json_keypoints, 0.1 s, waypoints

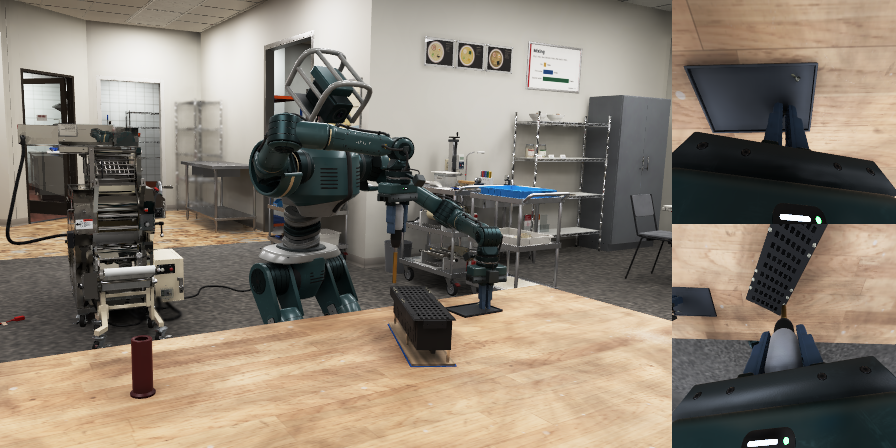R 458 -131 273, 0 -1 -100, 0 -100 1, 35. L 531 212 17, 0 0 -100, 49 87 0, 6. Base. Camera 1454 -1353 502, -70 70 -14, 71 71 2
{"right": {"points": [458.7, -130.4, 392.6, 458.1, -103.8, 272.4, 458.2, -158.4, 272.8]}, "left": {"points": [531.0, 211.2, 137.1, 537.6, 223.0, 17.1, 524.7, 200.1, 17.1]}, "base": [0.0, 0.0, 0.000]}

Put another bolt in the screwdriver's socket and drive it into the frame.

{"right": {"points": [458.5, -131.0, 392.9, 457.9, -121.2, 272.9, 458.0, -141.2, 272.9]}, "left": {"points": [531.8, 211.6, 135.0, 537.9, 222.8, 14.9, 524.9, 199.7, 15.1]}, "base": [0.0, 0.4, 0.000]}
